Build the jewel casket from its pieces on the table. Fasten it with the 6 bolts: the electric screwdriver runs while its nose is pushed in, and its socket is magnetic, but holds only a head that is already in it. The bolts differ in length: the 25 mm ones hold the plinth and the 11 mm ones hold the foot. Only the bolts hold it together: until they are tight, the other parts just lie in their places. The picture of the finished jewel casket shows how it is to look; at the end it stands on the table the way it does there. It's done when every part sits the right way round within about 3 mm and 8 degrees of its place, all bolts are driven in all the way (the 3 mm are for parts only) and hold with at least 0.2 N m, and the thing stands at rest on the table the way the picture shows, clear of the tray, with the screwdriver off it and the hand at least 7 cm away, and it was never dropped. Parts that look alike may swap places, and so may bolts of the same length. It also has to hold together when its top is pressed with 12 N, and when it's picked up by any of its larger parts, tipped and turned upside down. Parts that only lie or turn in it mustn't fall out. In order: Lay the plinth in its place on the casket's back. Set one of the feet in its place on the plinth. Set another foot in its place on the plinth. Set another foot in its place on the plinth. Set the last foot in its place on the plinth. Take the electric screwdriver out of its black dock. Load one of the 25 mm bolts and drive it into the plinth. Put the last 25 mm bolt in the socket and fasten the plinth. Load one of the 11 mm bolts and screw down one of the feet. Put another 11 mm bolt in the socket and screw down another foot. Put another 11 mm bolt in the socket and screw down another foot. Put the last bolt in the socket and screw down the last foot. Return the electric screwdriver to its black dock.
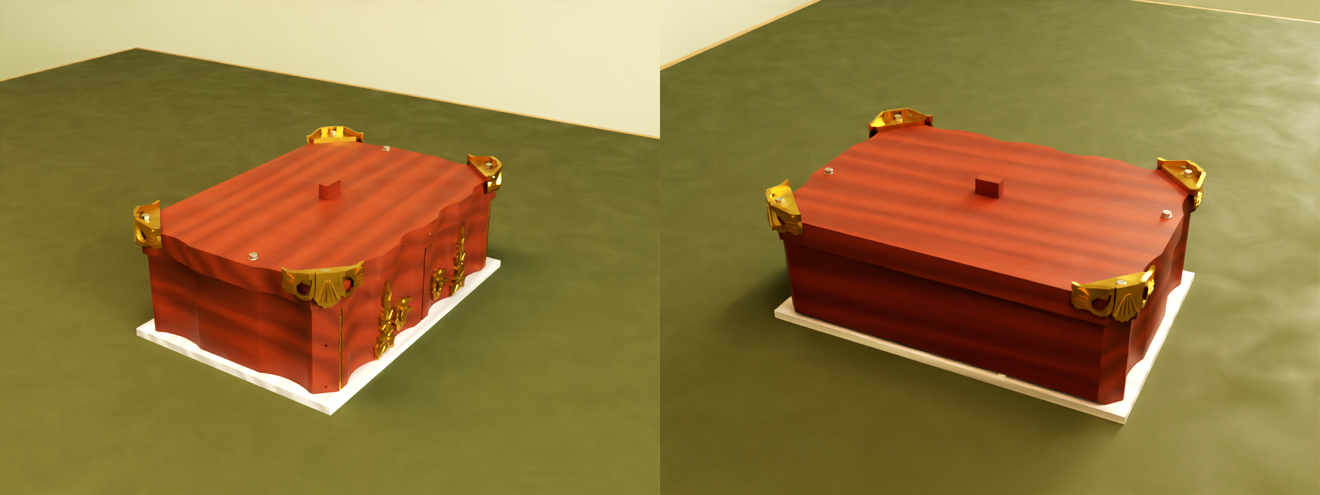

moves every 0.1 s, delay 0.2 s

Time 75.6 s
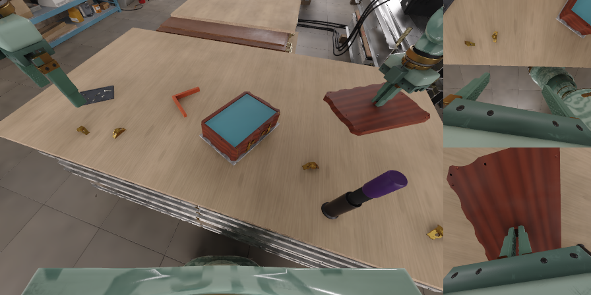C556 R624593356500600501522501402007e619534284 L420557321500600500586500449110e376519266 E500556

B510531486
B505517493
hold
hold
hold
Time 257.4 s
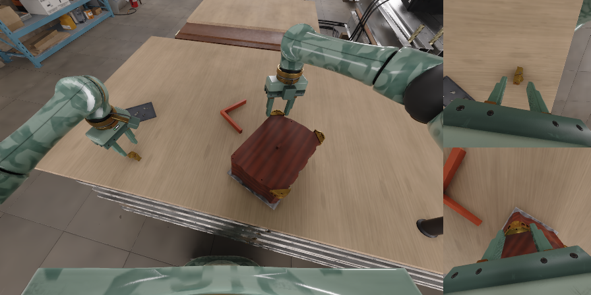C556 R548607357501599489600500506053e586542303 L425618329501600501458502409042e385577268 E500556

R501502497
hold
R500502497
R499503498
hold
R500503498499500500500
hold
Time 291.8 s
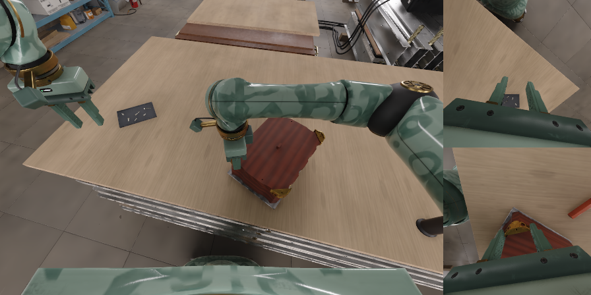C556 R511608314512599501493500600052e576552305 L420579321501600500401501483039e374547271 E500556

R501503499
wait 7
R501503499500500500500
hold
R501502499
R501500499500500500514
R501500498500500500505
hold
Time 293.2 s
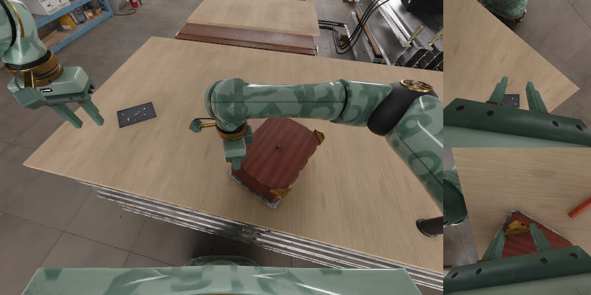C556 R511608314513599502494499600060e575552305 L420579321501600500401501483039e374547270 E500556

hold
R500500500500500500506
R500499500
R499498501500500500509
R499497501
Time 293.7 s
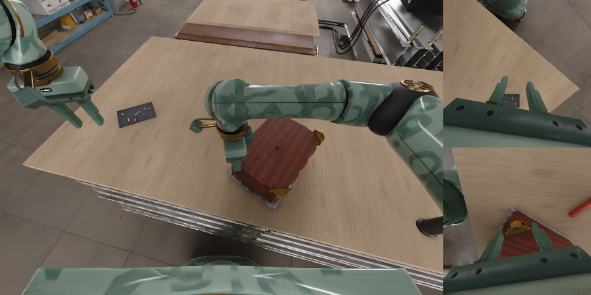C556 R511608314513599502494499600064e576552305 L420579321501600500401501483039e374547270 E500556

R500496500
R500492500
R500487500
R500482499
R500478499
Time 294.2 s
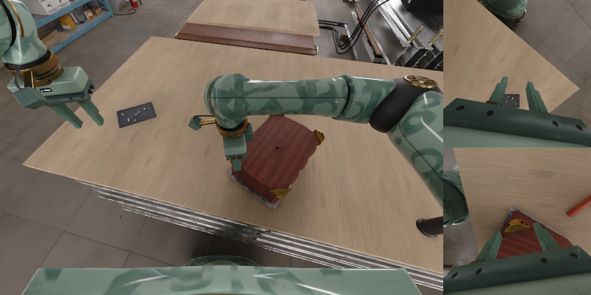C556 R510605314513599502494499600068e575550305 L420579321501600500401501483039e374547270 E500556

R500480500
R500485500
R500491500
hold
hold
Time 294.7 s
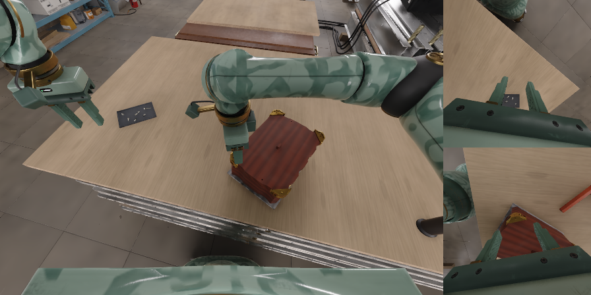C556 R510596314513599502494499600068e575542306 L420579321501600500401501483039e374547270 E500556

hold
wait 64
B499497497
B498488489
B495475478
B493464468
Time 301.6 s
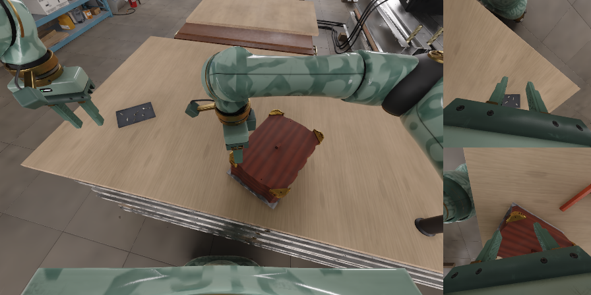C556 R511595314513599501494499600068e575541306 L421580321501600500401501483039e374547270 E500556

B491456460
B489452456
B489451455
B490453457
B492459464
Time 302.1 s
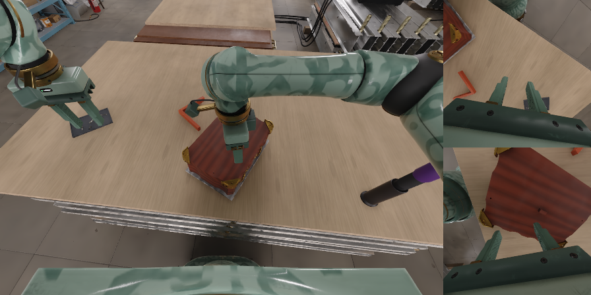C556 R510595314513599502494499600068e575541306 L420579321501600500401501483039e374547270 E500556

B494469473
B496482483
hold
hold
R499500500
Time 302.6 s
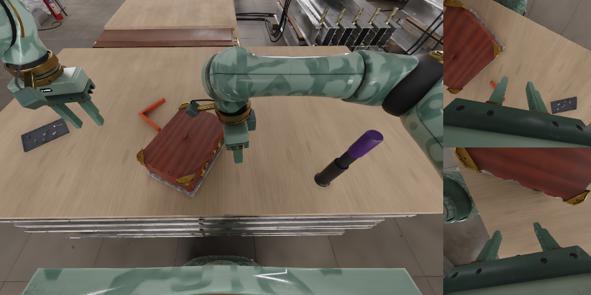C556 R510595314512599502494499600068e574541307 L420579321500600500401500483039e372547270 E500556

hold
hold
hold
hold
hold
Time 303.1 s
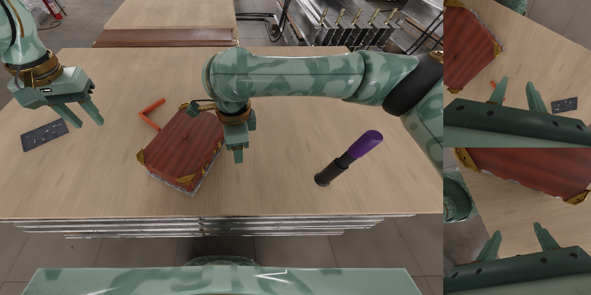C556 R511595314513599502494499600068e576541306 L420579321501600500401501483039e374547270 E500556

hold
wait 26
R501498499
R506487499500503501500
R511475499501505501503
R517466497501507501500
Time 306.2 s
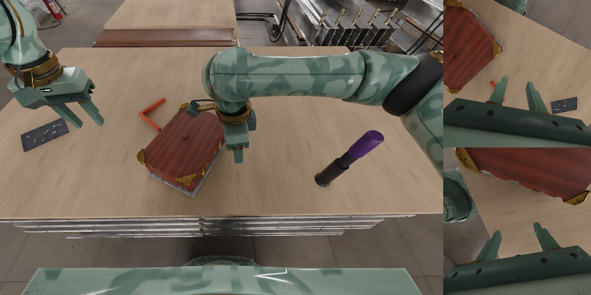C556 R511595314513599502494499600068e576541306 L420579321501600500401501483039e374547270 E500556

R522462496500509502495
R530464497500510502500
R538468497500510502500e538480483
R543476496500510502500
R547481496500510502500
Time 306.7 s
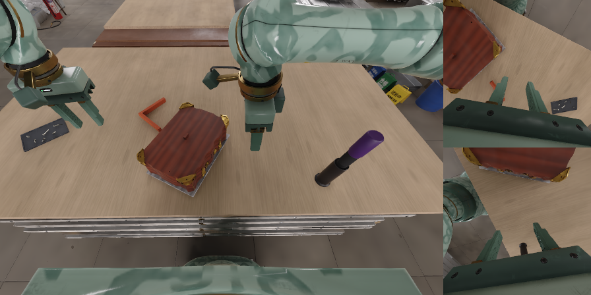C556 R522578313509600502508498600066e588526302 L420579321501600500401501483039e374547270 E500556

R549485494499510502500
R549487493499510501500
R548488493500510501500
R548489493500510501500
R549489495500510501500
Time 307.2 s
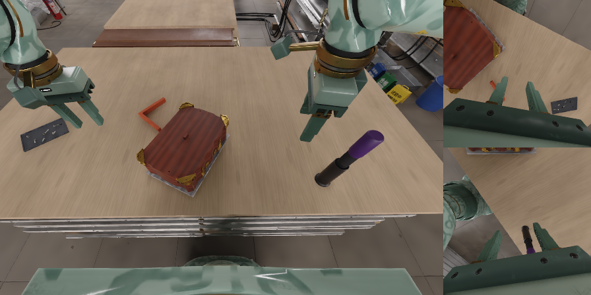C556 R549566310504600500529498596066e616521283 L420579321501600500401501483039e374547270 E500556

R548489496499509501500
R544490497499509501500
R539491498500509501500
R529496498500507501500
R519501498500504500500
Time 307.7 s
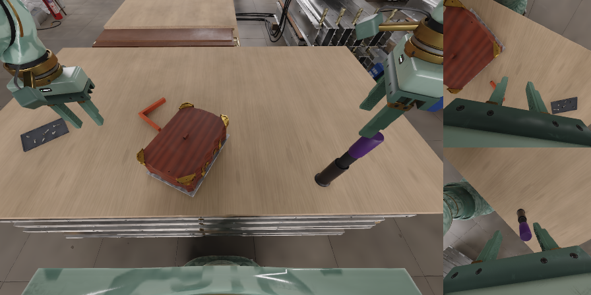C556 R574561307501600500545500589066e630523263 L420579321501600500401501483039e374547270 E500556

R510504500500502500500
R503506500
R500505500
R500503500
hold
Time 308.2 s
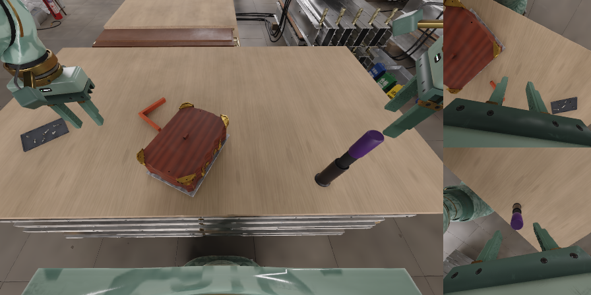C556 R582562307499600500551500586066e632525258 L420579321501600500401501483039e374547270 E500556

hold
hold
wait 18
R501505499500501500496
R503517498
R504528497500500500492
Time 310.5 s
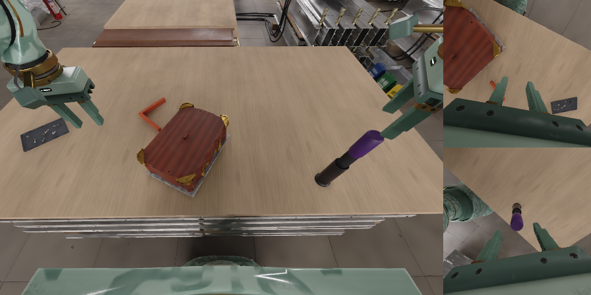C556 R582563307500600500551500586066e632526259 L420579321501600500401501483039e374547270 E500556

R503534497
R501535498500500500489
R500531499
R499525499500500500497
R499520499
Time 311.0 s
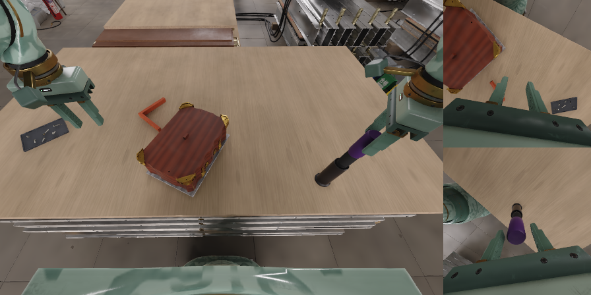C556 R583579306500600499551501586055e634532256 L420579321501600500401501483039e374547270 E500556

R500513500
R500508500
R499505500
R500503500
R500501499500500500503
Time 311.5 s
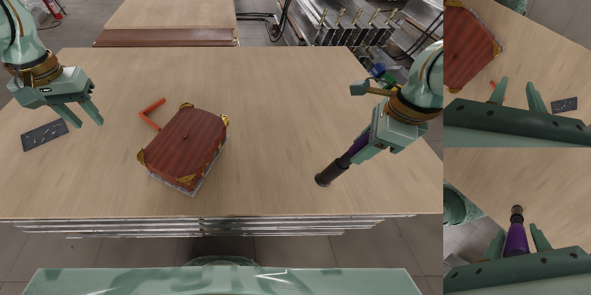C556 R582588306500600499551501586052e634535256 L420579321501600500401501483039e374547270 E500556

R500500499
R500500499500500500496
R500500500500500500460
R500499500500500500460
R500499500500500500490
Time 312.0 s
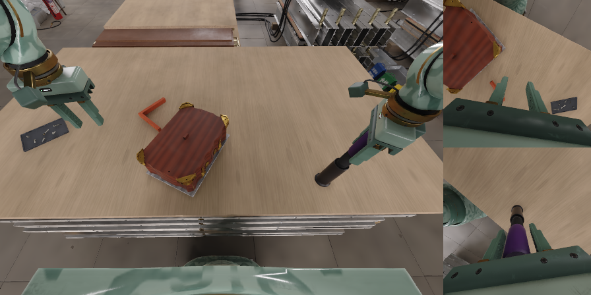C556 R582589306500600499551501586037e634535256 L420579321501600500401501483039e374547270 E500556

R500499500501500500490
R500499500501500500490
hold
hold
hold
hold
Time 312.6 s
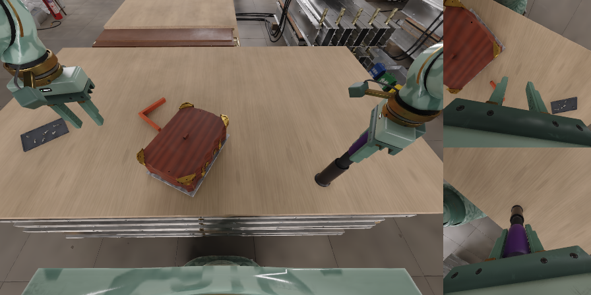C556 R582589306500600499551501586034e634535256 L420579321501600500401501483039e374547270 E500556

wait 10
R500492500
R500484501
R499474500
R498468499
R499463500
R499459501
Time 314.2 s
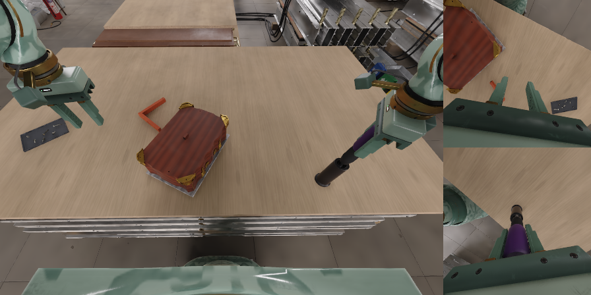C556 R582582306500600500551500586034e634533256 L420579321500600500401501483039e373547270 E500556

R500458499
R501459498
R501461498
R501464498
R500471499
